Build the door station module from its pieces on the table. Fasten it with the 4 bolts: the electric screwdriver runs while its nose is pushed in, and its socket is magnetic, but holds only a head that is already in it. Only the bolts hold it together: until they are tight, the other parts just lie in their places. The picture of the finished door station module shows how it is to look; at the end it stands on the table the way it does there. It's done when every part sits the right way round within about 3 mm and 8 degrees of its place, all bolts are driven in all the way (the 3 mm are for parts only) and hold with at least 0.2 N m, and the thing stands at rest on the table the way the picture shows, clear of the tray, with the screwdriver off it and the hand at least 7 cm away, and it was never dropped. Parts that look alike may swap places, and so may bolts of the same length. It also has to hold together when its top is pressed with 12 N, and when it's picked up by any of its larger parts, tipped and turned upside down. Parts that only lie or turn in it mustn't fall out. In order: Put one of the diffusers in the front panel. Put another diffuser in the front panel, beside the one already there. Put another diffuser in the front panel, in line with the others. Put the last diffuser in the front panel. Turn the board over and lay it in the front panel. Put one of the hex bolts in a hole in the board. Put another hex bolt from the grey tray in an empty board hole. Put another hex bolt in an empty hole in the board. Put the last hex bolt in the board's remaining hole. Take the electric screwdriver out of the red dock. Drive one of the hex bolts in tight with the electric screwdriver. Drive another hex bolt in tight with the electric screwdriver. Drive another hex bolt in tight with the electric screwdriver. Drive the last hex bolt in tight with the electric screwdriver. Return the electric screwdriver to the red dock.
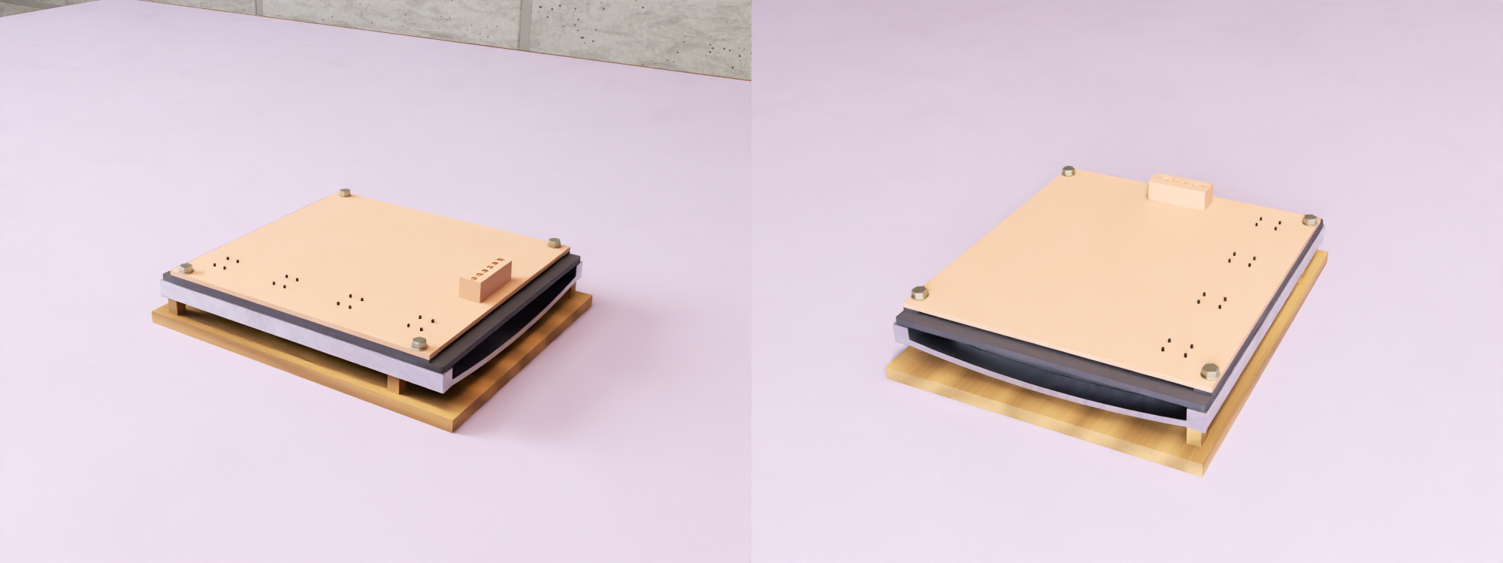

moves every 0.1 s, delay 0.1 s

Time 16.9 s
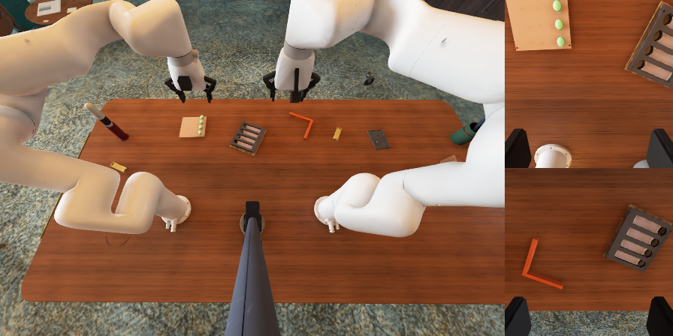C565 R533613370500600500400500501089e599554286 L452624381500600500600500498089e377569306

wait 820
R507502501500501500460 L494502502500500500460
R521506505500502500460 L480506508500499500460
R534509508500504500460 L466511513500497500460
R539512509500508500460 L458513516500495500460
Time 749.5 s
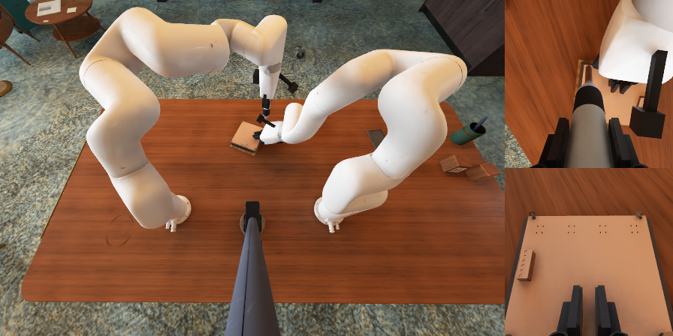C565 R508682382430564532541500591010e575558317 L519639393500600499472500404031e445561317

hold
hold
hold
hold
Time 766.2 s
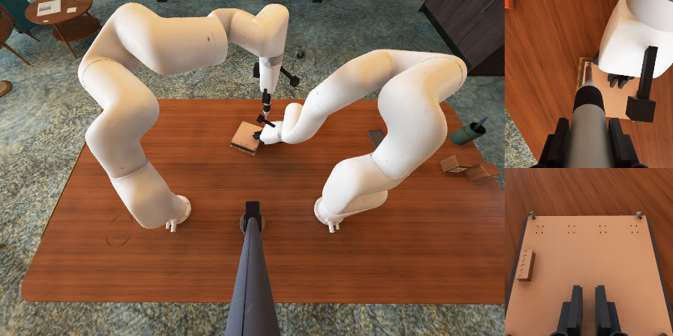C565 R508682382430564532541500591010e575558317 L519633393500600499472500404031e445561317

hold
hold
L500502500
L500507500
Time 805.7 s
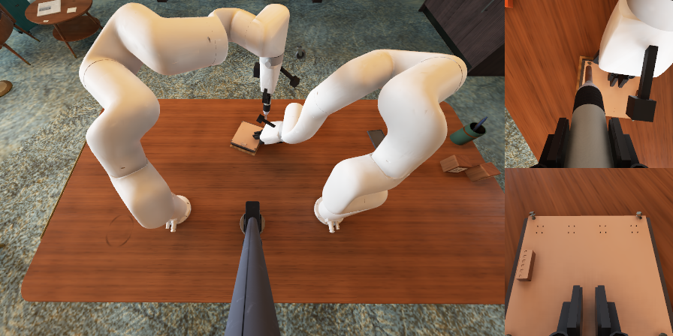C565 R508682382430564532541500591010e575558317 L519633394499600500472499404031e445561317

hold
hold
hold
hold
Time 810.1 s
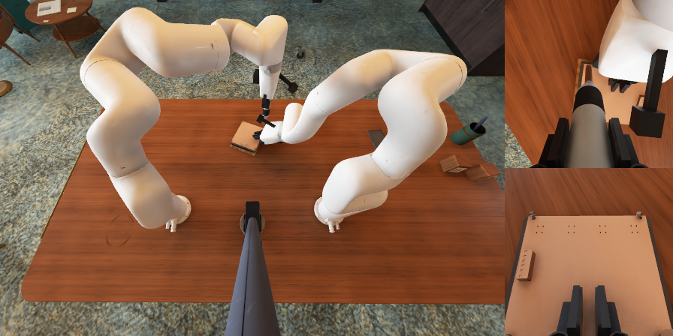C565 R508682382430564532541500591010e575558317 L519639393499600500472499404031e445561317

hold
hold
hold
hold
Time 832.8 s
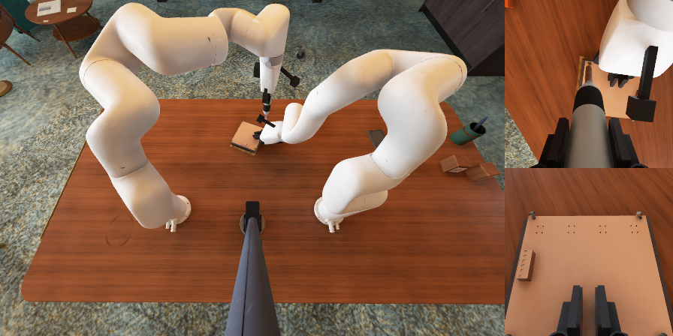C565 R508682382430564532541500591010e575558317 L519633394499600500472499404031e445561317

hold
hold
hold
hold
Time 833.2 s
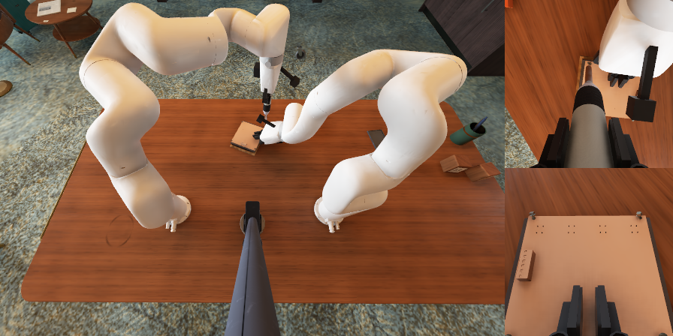C565 R508682382430564532541500591010e575558317 L519633394499600500472499404031e445561317

hold
hold
hold
hold
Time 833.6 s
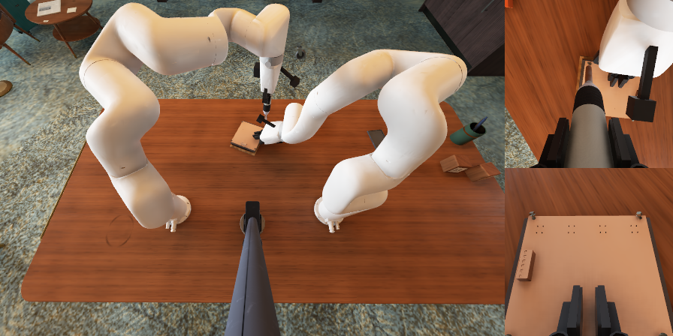C565 R508682382430564532541500591010e575558317 L519633394499600500472499404031e445561317

hold
hold
hold
hold
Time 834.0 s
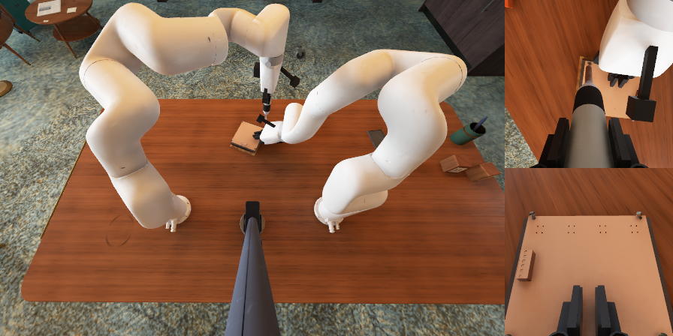C565 R508682382430564532541500591010e575558317 L519633394499600500472499404031e445561317

hold
hold
hold
hold
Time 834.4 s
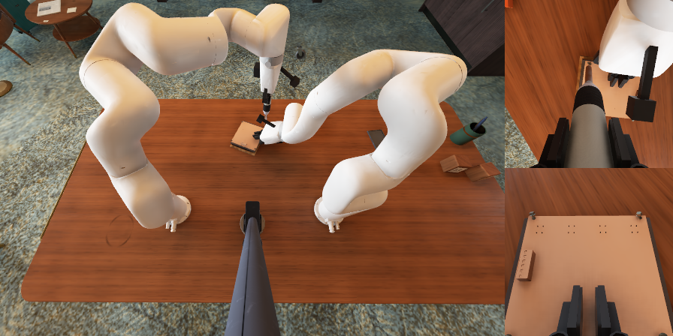C565 R508682382430564532541500591010e575558317 L519633394499600500472499404031e445561317

hold
hold
hold
hold
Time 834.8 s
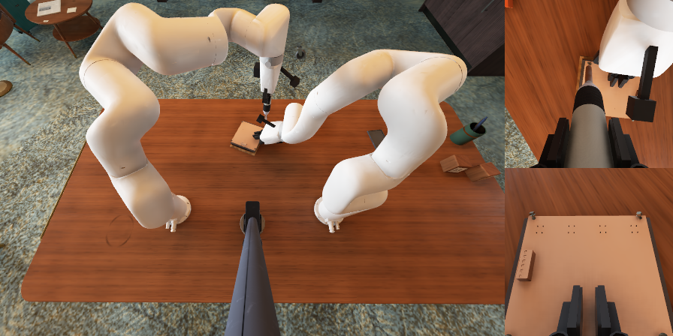C565 R508682382430564532541500591010e575558317 L519633394499600500472499404031e445561317

hold
hold
hold
hold
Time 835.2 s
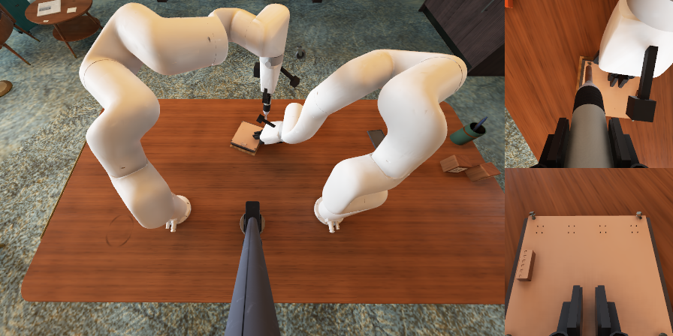C565 R508682382430564532541500591010e575558317 L519633394499600500472499404031e445561317

hold
hold
hold
hold
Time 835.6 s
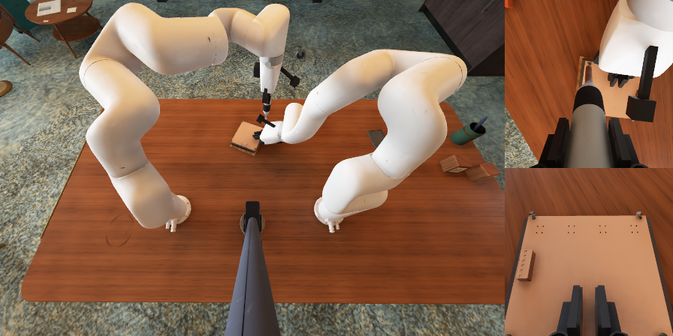C565 R508682382430564532541500591010e575558317 L519633394499600500472499404031e445561317

hold
hold
hold
hold
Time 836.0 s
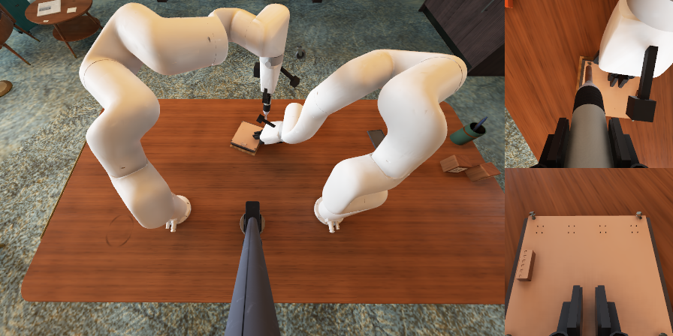C565 R508682382430564532541500591010e575558317 L519633394499600500472499404031e445561317

hold
hold
hold
hold
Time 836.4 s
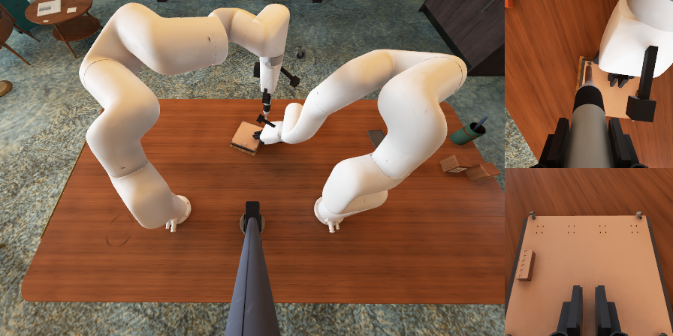C565 R508682382430564532541500591010e575558317 L519633394499600500472499404031e445561317

hold
hold
hold
hold
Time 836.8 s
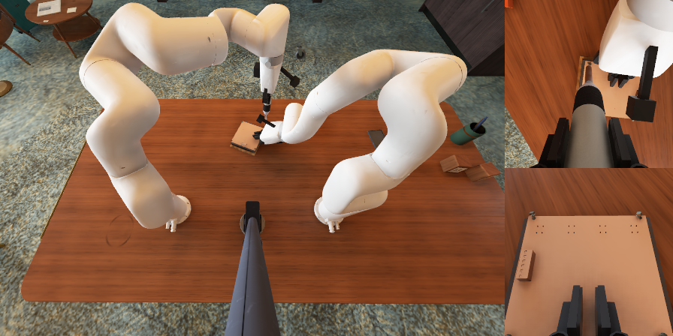C565 R508682382430564532541500591010e575558317 L519633394499600500472499404031e445561317

hold
hold
hold
hold
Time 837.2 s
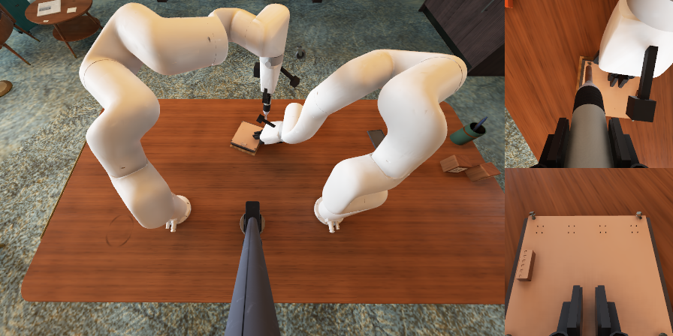C565 R508682382430564532541500591010e575558317 L519633394499600500472499404031e445561317

hold
hold
hold
hold
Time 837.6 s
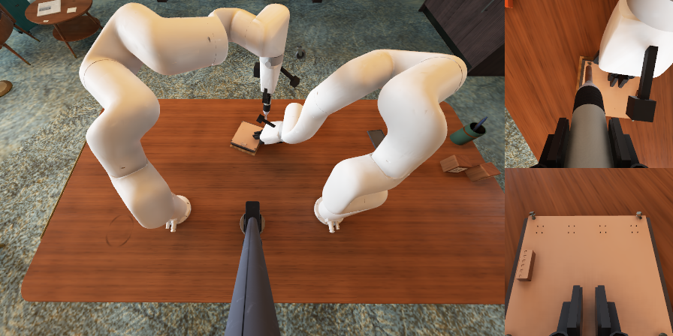C565 R508682382430564532541500591010e575558317 L519633394499600500472499404031e445561317

hold
hold
hold
hold
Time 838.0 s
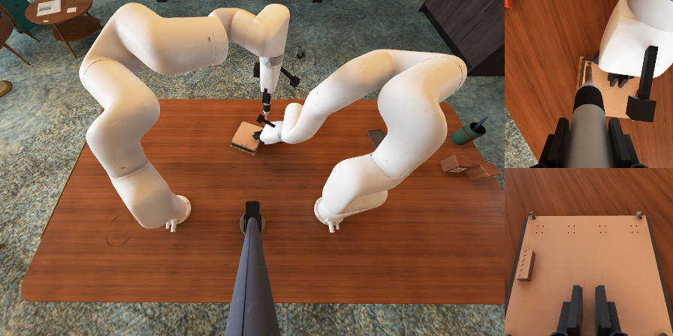C565 R508682382430564532541500591010e575558317 L519633394499600500472499404031e445561317

hold
hold
hold
hold
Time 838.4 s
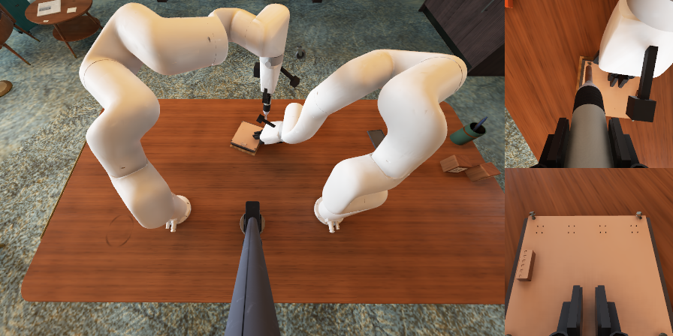C565 R508682382430564532541500591010e575558317 L519633394499600500472499404031e445561317

hold
hold
hold
hold
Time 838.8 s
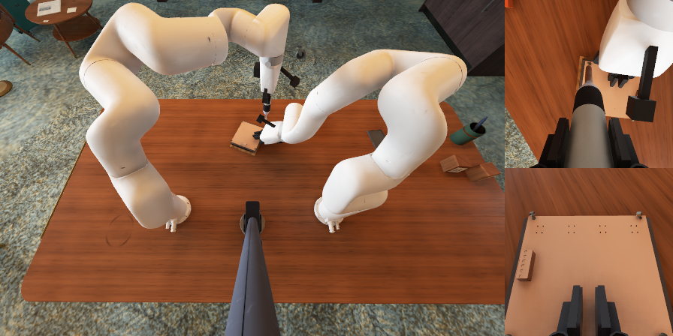C565 R508682382430564532541500591010e575558317 L519633394499600500472499404031e445561317

hold
hold
hold
hold
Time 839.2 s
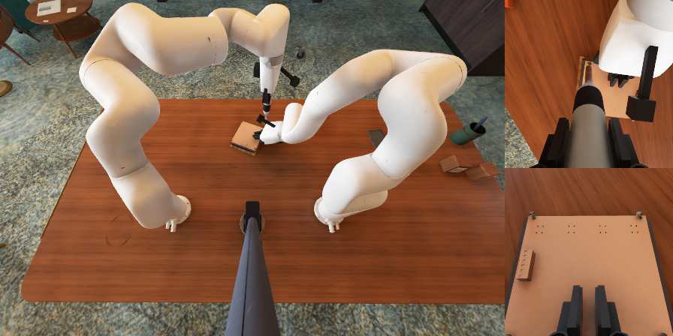C565 R508682382430564532541500591010e575558317 L519633394499600500472499404031e445561317

hold
hold
hold
hold
